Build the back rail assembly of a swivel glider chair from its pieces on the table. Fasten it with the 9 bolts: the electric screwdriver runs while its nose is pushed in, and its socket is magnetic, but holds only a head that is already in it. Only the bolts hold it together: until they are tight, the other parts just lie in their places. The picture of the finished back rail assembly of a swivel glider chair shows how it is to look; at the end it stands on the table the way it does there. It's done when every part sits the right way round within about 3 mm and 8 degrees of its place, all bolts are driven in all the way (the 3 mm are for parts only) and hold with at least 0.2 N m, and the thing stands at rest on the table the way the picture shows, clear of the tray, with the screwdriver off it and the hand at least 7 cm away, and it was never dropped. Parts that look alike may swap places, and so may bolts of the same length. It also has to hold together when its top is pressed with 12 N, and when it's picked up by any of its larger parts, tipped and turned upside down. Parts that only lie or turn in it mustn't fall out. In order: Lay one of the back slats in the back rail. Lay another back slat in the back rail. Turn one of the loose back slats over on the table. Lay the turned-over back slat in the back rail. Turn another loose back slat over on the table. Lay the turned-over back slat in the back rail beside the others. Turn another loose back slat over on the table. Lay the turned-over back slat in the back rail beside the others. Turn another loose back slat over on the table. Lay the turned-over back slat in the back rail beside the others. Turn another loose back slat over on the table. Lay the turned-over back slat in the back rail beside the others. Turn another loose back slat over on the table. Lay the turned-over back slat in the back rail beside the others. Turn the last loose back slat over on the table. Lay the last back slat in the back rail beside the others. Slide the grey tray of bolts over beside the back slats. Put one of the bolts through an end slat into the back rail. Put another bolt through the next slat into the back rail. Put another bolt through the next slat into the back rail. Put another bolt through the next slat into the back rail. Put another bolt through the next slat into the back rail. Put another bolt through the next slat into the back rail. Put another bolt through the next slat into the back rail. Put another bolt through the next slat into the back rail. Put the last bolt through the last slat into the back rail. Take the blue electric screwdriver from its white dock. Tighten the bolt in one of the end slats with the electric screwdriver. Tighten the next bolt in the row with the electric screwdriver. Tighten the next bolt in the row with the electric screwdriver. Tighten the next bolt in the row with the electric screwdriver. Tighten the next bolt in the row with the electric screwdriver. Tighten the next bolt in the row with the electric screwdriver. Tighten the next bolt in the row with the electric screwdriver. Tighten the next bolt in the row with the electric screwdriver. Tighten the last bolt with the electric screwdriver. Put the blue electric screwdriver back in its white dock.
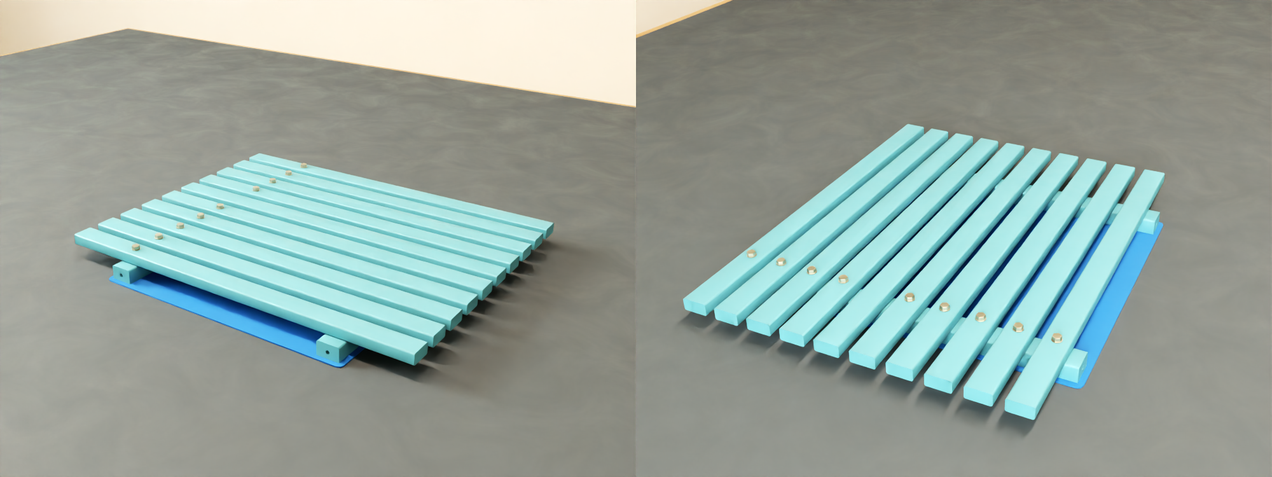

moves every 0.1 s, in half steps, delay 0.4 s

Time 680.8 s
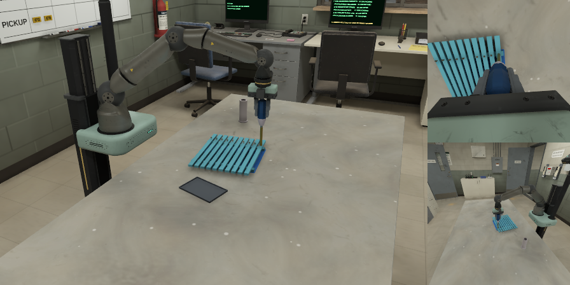C525 R549644617501600501594500467033e464569644

hold
hold
hold
hold
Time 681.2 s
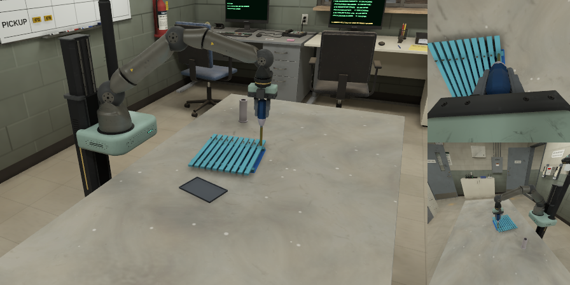C525 R549644617501600501594500467033e464569644

hold
R497508499
R497500499
R497486499
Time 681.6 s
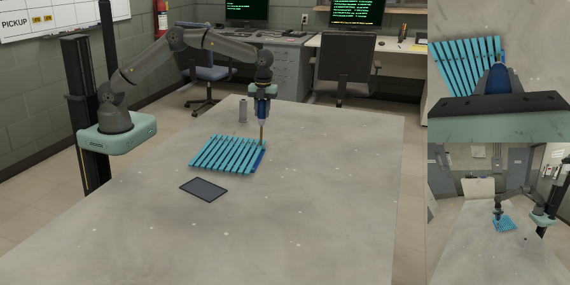C525 R549644617501600501594500467033e464569644

R498476501
R489472505
R473478511
R472494512
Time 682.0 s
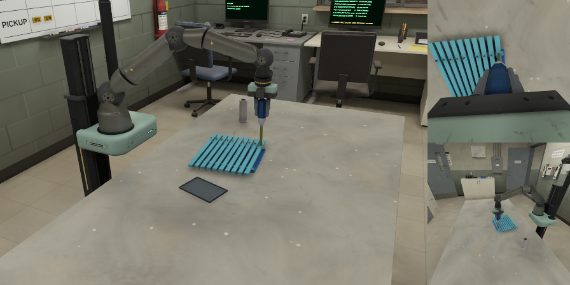C525 R549643617501600501594499467033e464569644

R477502508
R488506503
hold
R501500502
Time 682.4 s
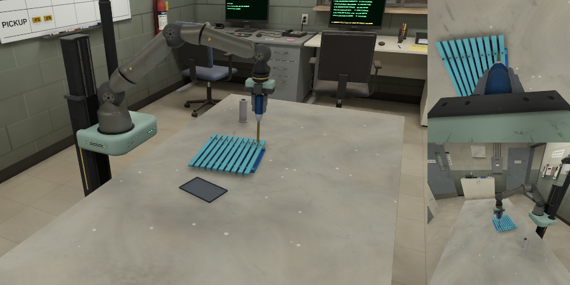C525 R545639618500600501594500467033e461566645

hold
hold
hold
hold
